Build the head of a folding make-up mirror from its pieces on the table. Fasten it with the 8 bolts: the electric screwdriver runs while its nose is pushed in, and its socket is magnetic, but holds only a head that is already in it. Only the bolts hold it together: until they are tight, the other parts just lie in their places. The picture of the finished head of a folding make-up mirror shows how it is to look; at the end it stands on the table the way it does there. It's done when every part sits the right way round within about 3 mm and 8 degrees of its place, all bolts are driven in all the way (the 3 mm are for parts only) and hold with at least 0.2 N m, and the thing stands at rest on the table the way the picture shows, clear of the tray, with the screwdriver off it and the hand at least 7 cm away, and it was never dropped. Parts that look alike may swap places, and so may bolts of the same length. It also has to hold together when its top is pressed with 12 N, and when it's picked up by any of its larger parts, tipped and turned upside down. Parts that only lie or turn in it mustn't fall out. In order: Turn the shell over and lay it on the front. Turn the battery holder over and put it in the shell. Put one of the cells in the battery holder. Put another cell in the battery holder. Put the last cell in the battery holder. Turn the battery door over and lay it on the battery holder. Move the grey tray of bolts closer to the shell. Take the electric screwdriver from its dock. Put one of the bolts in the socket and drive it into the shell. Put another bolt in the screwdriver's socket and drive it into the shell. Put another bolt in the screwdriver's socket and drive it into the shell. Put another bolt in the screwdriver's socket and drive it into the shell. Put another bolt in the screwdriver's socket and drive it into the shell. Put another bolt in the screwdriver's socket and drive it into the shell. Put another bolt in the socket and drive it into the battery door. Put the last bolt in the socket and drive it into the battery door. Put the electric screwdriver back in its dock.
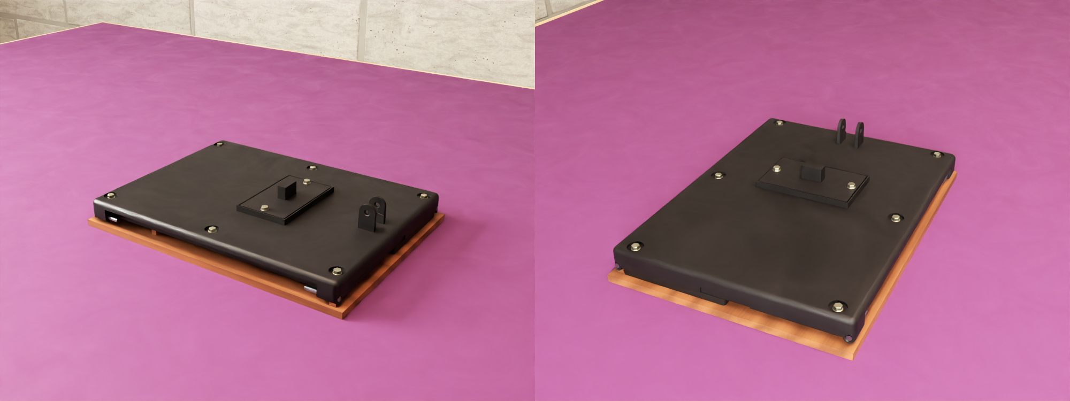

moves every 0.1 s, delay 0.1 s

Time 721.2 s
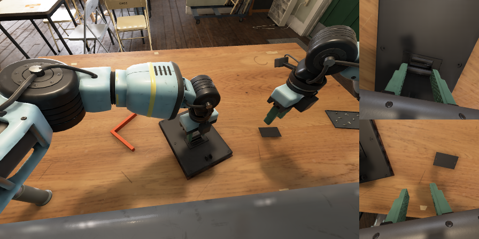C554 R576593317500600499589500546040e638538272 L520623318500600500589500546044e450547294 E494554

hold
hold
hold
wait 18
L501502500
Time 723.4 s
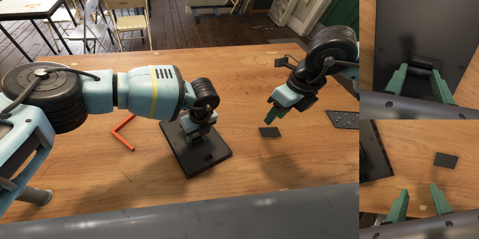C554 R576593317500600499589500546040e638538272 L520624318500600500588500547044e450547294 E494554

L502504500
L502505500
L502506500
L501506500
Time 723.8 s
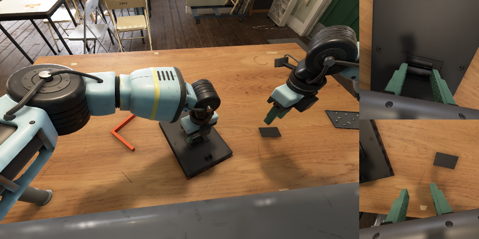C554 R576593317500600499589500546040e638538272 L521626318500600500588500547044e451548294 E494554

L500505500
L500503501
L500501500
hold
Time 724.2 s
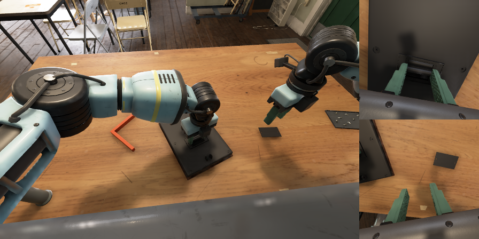C554 R576593317500600499589500546040e638538272 L521628318500600500588500547044e452549293 E494554

L500501500
hold
hold
hold
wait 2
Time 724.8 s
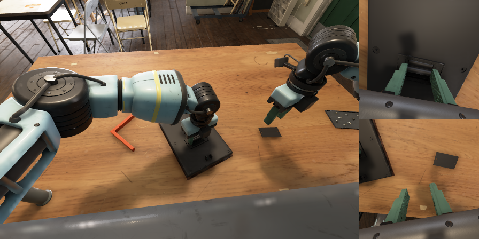C554 R576593317500600499589500546040e638538272 L521628318500600500588500547044e452549293 E494554

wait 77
R502502501500497500500
R505505502500492500500 L500500500500501500514
R509510505500486500500 L500500500500501500506
R513514508500481500516
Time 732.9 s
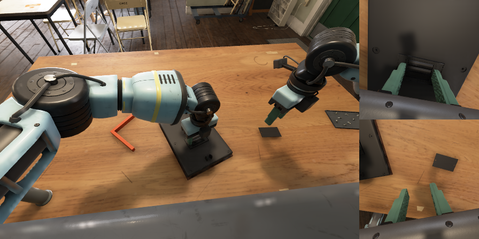C554 R579596319500600499583500556040e639539271 L521628318500600500589500546057e452549294 E494554

R516518510500475500500 L500499500
R518521511500471500500 L499498500
R519522512500470500500e502503497 L499495500
R519522511500470500500 L499491500
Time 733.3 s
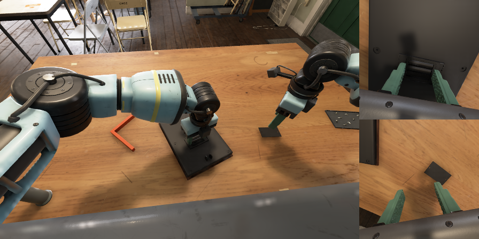C554 R586604323500600499553501585056e640541269 L521627318500600500589500546050e451549294 E494554

R519521511501469500500 L497486500
R518523510501470500500 L493483498
R515523509500474500500 L484483497
R512524508500478500500 L474483495
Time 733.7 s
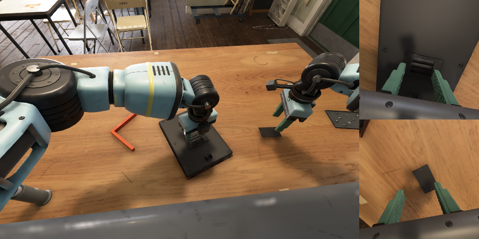C554 R594614328500600499512501599056e640544269 L517620318500600500589500546050e446544294 E494554

R508523506500485500500 L464484494
R505522504501491500500 L457486492
R502518502 L453488492
R501513501500499499500 L452488493e454486490
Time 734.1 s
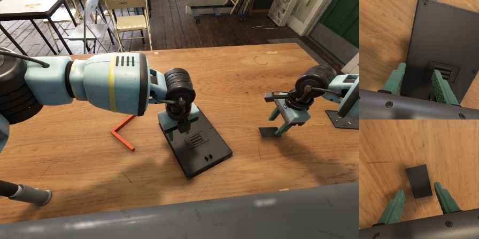C554 R596624330500600499496501600056e639547270 L499614314500600501589500546050e427539293 E494554

R500507501 L452488493
R500503500500500500500 L451488492499500500490
L451489492
L452488493
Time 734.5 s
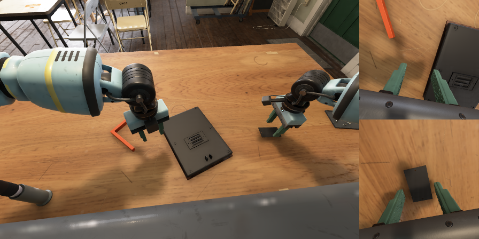C554 R597626330500600499496501600056e639547271 L477609311501600500589499546040e407534285 E494554

L453489492e460490476
Re500498500 L453490491
L453489491
L453488491
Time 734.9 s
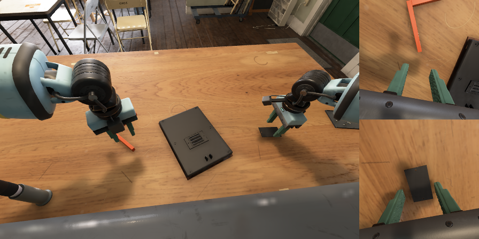C554 R596626330500600499496501600056e639547271 L456604307501600500589499546040e389530273 E494554

L452489491
L452487492
L453488493
L454489493
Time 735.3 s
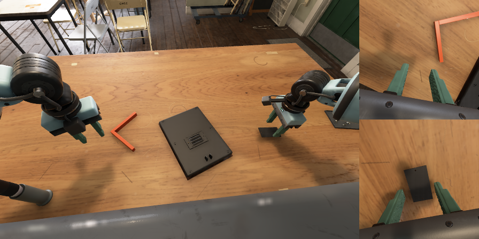C554 R596627330500600499496501600056e639547271 L435598304501600500589499546040e375530257 E494554

L459490494
L465490495
L474492497e491498480
Re501499500 L483495498
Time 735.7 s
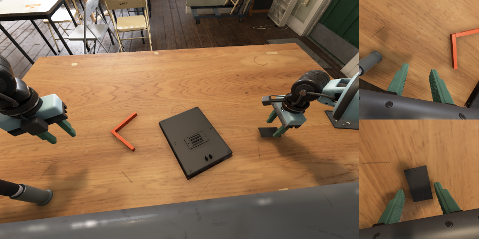C554 R596627331500600499496501600056e638548272 L420595302501600500589500546040e368532245 E494554

L491499499e497499494
hold
hold
hold
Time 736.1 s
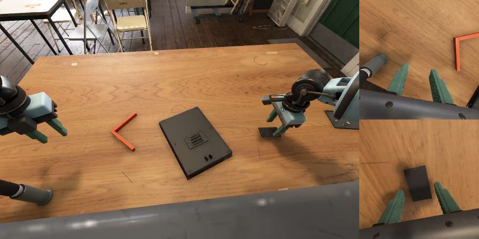C554 R596627330500600499496501600056e638546271 L417594301500600500589500546040e367531243 E494554

hold
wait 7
R500501500
R500505500
R501510499
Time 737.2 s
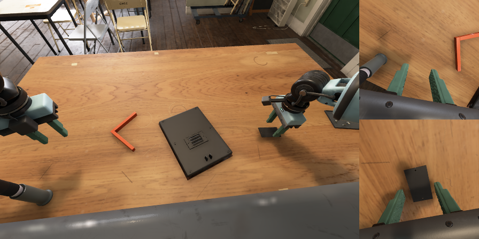C554 R596627330500600499496501600056e638547271 L417594301500600500589500546040e367531243 E494554

R501514499501500501500
R500514500
R500512500
R500509500
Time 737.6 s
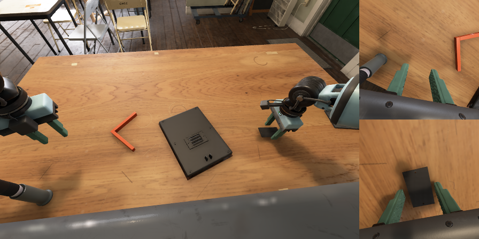C554 R597632330500600500496500600056e638548271 L417594301500600500589500546040e367531243 E494554

hold
hold
R500500500500500500460
R500500500500500500460
R500500500500500500460
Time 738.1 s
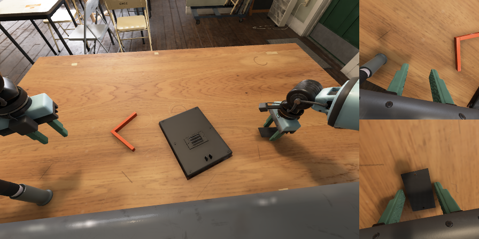C554 R597634330500600500496500600056e638549272 L417594301500600500589500546040e367531243 E494554

hold
hold
hold
R500500500500500500460
R500500500500500500490
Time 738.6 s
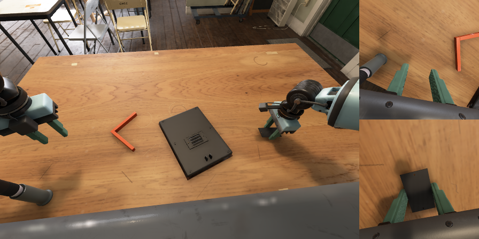C554 R597634330500600500496500600044e638549272 L417594301500600500589500546040e367531243 E494554

R500500500500500500490
R500500500500500500490
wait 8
R500499500
R500497500
R500494500
R500489500
R499483500
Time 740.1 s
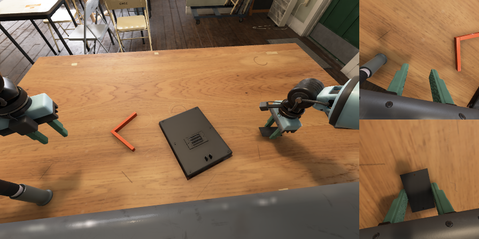C554 R597632330500600500496500600044e638548271 L417594301500600500589500546040e367531243 E494554

R499476500
R500473500
R500473501
R500477501
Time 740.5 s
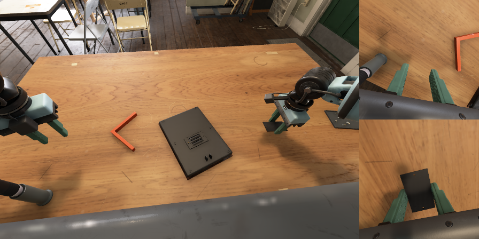C554 R597620330500600500496500600044e640545269 L417594301500600500589500546040e367531243 E494554

R500483501
R500490500
hold
hold
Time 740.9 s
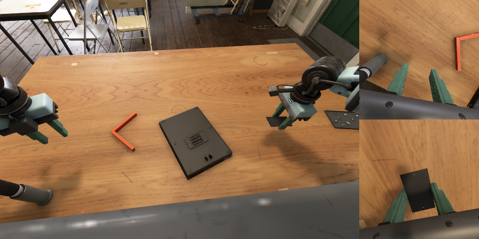C554 R596615330500600500496500600044e640544269 L417594301500600500589500546040e367531243 E494554

hold
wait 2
B499498500
B498494500
B496489500
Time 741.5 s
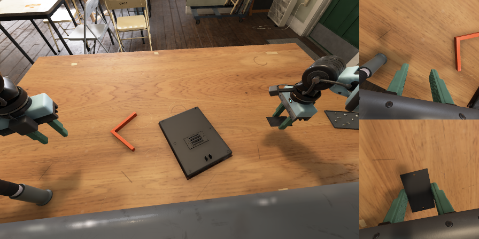C554 R597615330500600500496500600044e641544269 L417594301500600500589500546040e368531243 E494554

B494483500
B492478500
B490474500
B488470500
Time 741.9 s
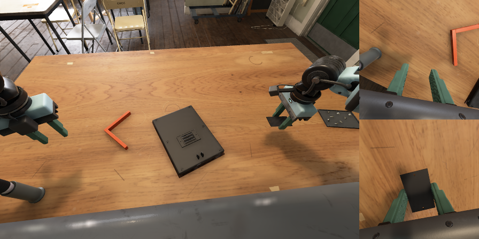C554 R597615330500600500496500600044e640544269 L417594301500600500589500546040e367531243 E494554

B488468500
B487466500
B487465500
B487464500
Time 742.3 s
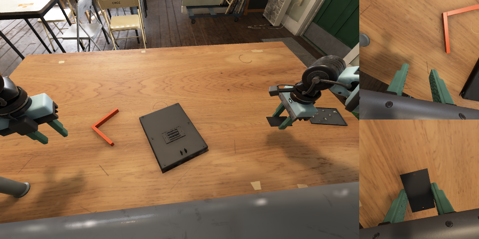C554 R597615330500600500496500600044e638544269 L417594301500600500589500546040e365531243 E494554

B487465500
B487467500
B488469500
B490472500
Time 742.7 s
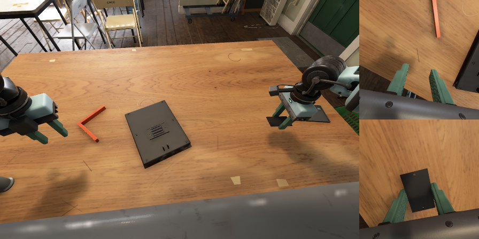C554 R596615330499600500496500600044e640544269 L417594301500600500589500546040e367531243 E494554

B491476500
B492480500
B494485500
B497490500
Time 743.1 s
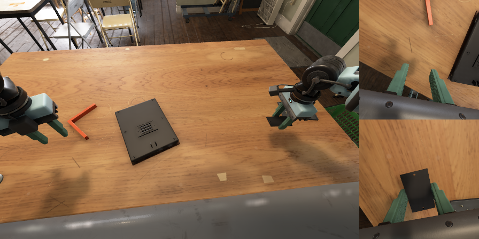C554 R596616330499600500496500600044e639544269 L417594301500600500589500546040e366531243 E494554

hold
hold
hold
hold
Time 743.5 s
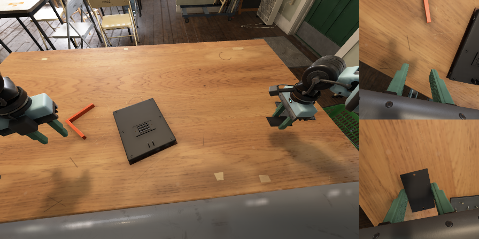C554 R597615330500600500496500600044e640544269 L417594301500600500589500546040e368531243 E494554

hold
hold
hold
hold
hold
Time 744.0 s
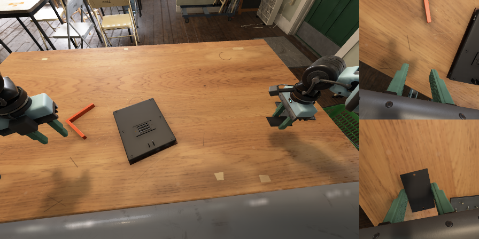C554 R597615330500600500496500600044e640544269 L417594301500600500589500546040e367531243 E494554

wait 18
R498499500500499501500 L501500500500498499500
R494498499500498503500 L503500501500495497500
R488496498500496506500 L507499502500489495500
R483494498500494508500 L511498502499483493500
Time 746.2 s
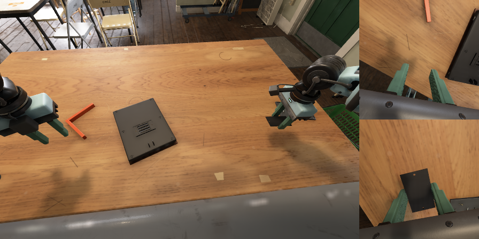C554 R595615330496600500494500600044e640544268 L418594301503600500586497551040e367531242 E494554

R478492498500492511500 L514496503498478490500
R473490497500491513500 L516496504498475488500
R471489496500490514500 L517497504497473487500
R470488496501490515500 L518497504495473486500
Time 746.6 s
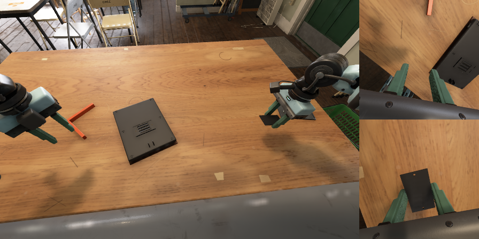C554 R586612329482598499483498599044e640544268 L424593302516599500566489574040e367532242 E494554

R471489496502490515500 L519496504494473486500e499500497
R472489496502490515500 L519495504492473486500
R471489496502491515500 L518495504491474486500
R471490496503491515500 L517497503490475485500
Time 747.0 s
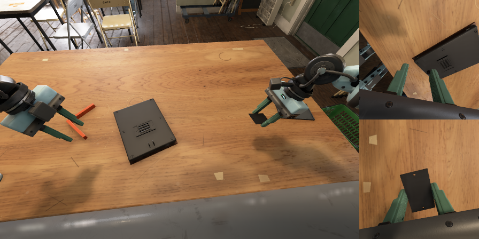C554 R571607327458591496468489594044e640546269 L433592305539592503522488597040e366535241 E494554

R471487496504491515500 L517495504489475485500
R471487496504492515500 L517495504487476486477
R471488496504492515500 L518495505486477486500
R471488496505492516500 L517495505485477485500e500502501
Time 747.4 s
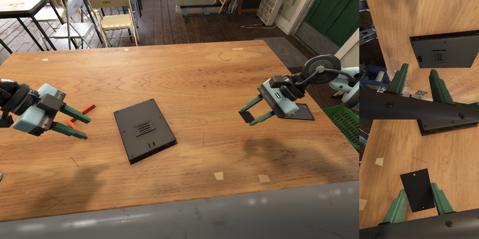C554 R558602326439579494460476588044e639548270 L441590307557582505484506598027e366537241 E494554

R471487496505492516500e498506504 L516495504484478485500
R471487495506493515500 L517494503483480485500
R471485496507494515500 L517493503482481484500
R472488496506494515500 L517496503480481484500
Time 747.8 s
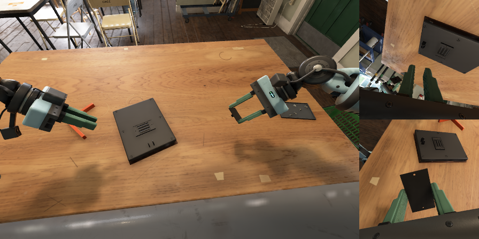C554 R545595323423564492458458581044e638550271 L448586308573569507458536583017e366537241 E494554

R472487497507494515500 L516495504479482485500
R471487496507494516500 L516494504479484485500
R472487495507495516500 L516494503478485485500
R473487496508496516500 L517494503477486484500
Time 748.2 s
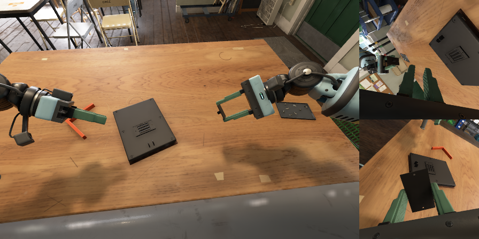C554 R534590322412547491462443573044e636554272 L455584309584554508452566557017e367539242 E494554

R473486496508497515500 L517494503477488484500e503506507
R473487496508497515500 L516494503476489484500
R473487496508497516500e488518506 L515494504476490484500
R473486496508498516500 L515494504475491484500
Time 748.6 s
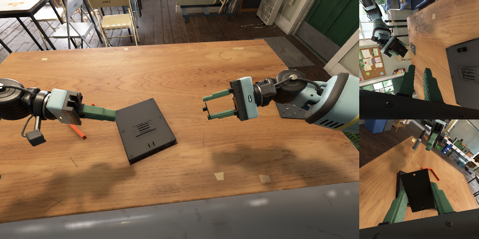C554 R522584320404527490473427563044e632562275 L462581311593536509463591520017e368543245 E494554

R474487497508499514500 L516494504475493484500
R476489496507499512500 L516495504474495484500
R478491497506499510500 L516494504475496485500
R479495498504499507500 L517494503478497487500
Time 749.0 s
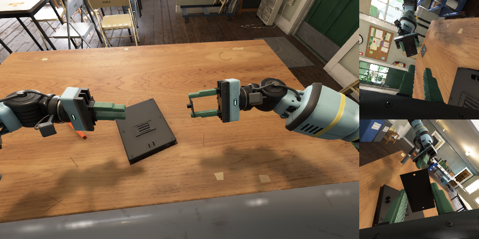C554 R509578318401505489490415552044e624574278 L470579313599513510490596474017e371550250 E494554

R480498498502500504500 L521495503482498489500
R481499497 L525496504487498492500
R483499497 L526498505493499495500
R485499498 L526499504e512504517
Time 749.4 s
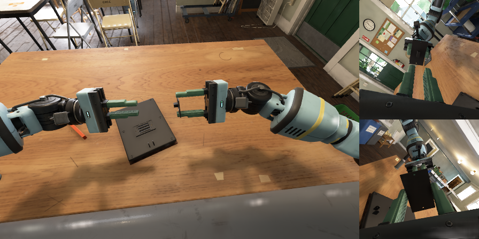C554 R501577317401500489495413550044e619577281 L480577315599501511505587451017e375555256 E494554

R488500499 L522501503499500500500
R492500500 L515500502
R496500500 L508500501
hold
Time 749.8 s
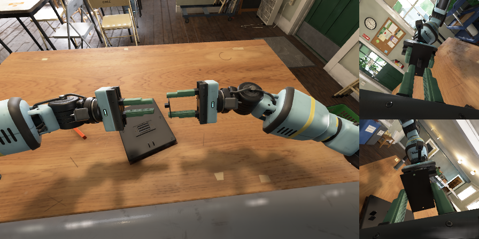C554 R496577316401500489494413550044e617577282 L488577316599500511505586450017e378555260 E494554

hold
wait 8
L501500500
L504500500500499499500
L508500500500499498500
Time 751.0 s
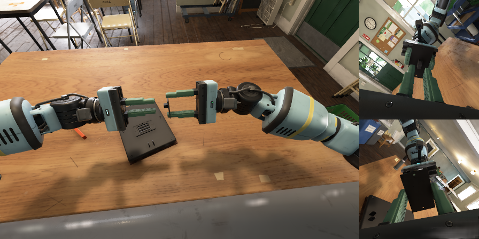C554 R496577316401500489494413550044e617577283 L488577316599500511505586450017e379555261 E494554

L512500500501499497500
L514500500501499498500
L512501501500499499500
L509500501
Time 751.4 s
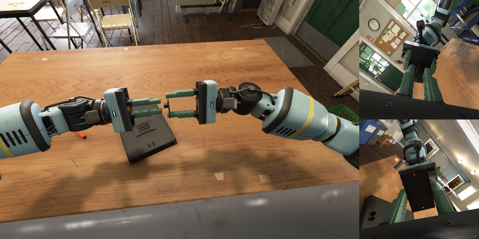C554 R496577316401500489494413550044e617577283 L494577316599497512509587451017e382559263 E494554

L506500501
L504500500
L502500500
hold
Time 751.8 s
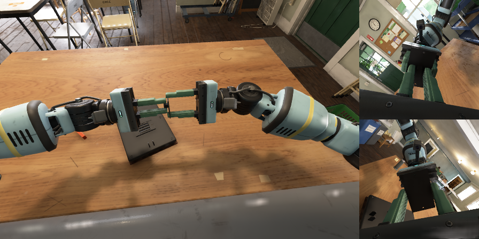C554 R496577316401500489494413550044e617577283 L496577317599496513510587451017e383560264 E494554

L500500500500500500483
hold
hold
hold
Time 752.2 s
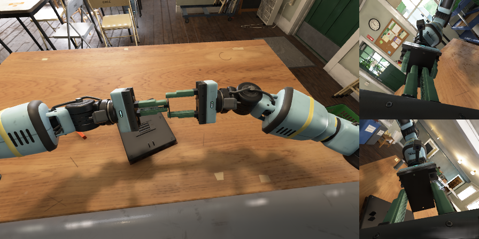C554 R496577316401500489494413550044e617577283 L496577317599496513510587451007e383560264 E494554

hold
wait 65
R500500500500500500515
R500500500500500500513
hold
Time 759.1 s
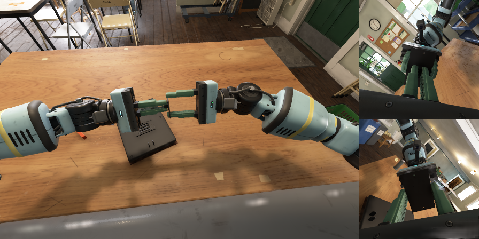C554 R496577316401500489495413550055e617578283 L496577317599496513510586451007e383560264 E494554

hold
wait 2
R501500500 L499499500
R504500500 L497500499
R509499500 L494501499501500501500
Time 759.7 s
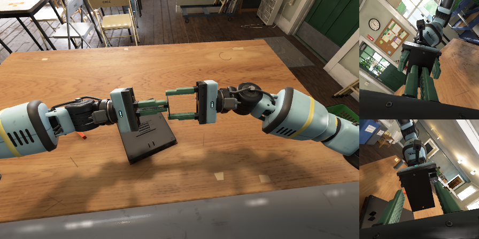C554 R497577316401500489494413550057e617577282 L496577317599496513510587451007e382560263 E494554

R515499501e510494495 L490504500504500504500
R520500502 L488506502507500508500
R526501503500499499500 L489510503511501513500
R531501504501499498500 L491514505514502517500
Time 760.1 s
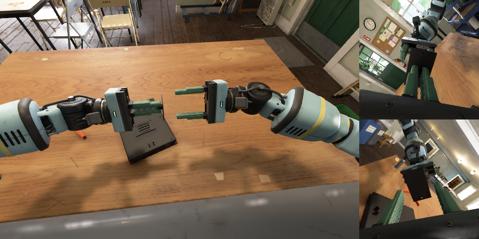C554 R505577317401501488494414550057e623575279 L491580317599507513499592460007e380555263 E494554

R535503503503500494500 L491516506517504521500
R536506501505500489500 L491517507518505523500
R536509500508498482500 L491517507518506523500
R537511500510497477500 L490517507518508523500
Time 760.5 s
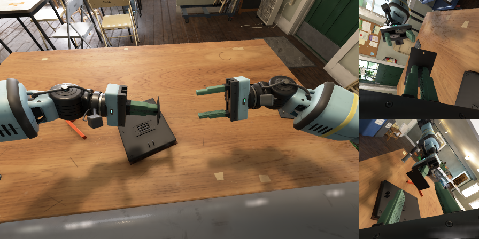C554 R521579318402518488478412543057e632566273 L487587320593535511466593487007e381541266 E494554

R537512500511497474500 L489517508518510523500
R537513499511497473500 L490517508516511523500e519461514
R538513499511495472500e510472495 L491517507515512523500
R538513500511494472500 L490516507515514523500
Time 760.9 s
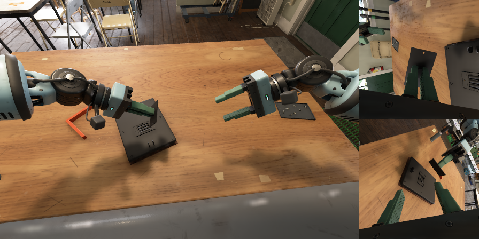C554 R538585318419557490442422526057e638552270 L483594323577563509437575518007e389525272 E494554

R537511499510493472500 L489516507513515522500
R538511498509493472500 L489516507512516522500
R539510499508492472500 L489515507511517522500e525485512
R539510500507491472500 L489515506509519522500e519497511
